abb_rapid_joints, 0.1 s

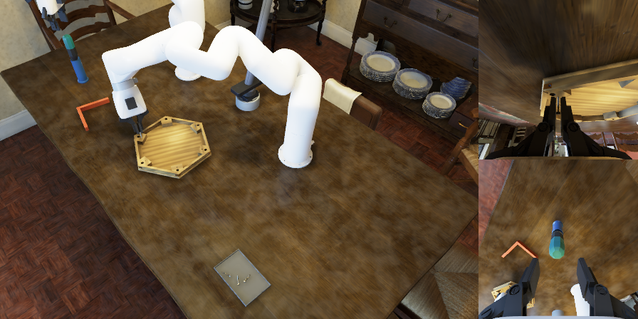R joints -7 -1 -27 108 0 72 18, 451 -603 285, 1 0 -100, -80 -60 0, 56. L joints 54 50 5 70 -24 81 -38, 445 -120 65, 11 45 -89, -97 24 0, 6. Camera 828 887 1084, -42 -48 -77, -75 66 0
T_ROB_R: MoveAbsJ [-7.5,-0.8,-27.3,108.3,-0.4,72.1,18.3], vmax, fine, tool0;
T_ROB_R: g_MoveTo 56.2;
T_ROB_L: MoveAbsJ [53.8,50.1,5.2,69.9,-23.6,81.0,-37.7], vmax, fine, tool0;
T_ROB_L: g_MoveTo 6.3;

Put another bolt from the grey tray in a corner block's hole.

T_ROB_L: MoveAbsJ [53.8,50.3,5.2,69.8,-23.6,80.8,-37.7], vmax, fine, tool0;
T_ROB_L: g_MoveTo 6.0;
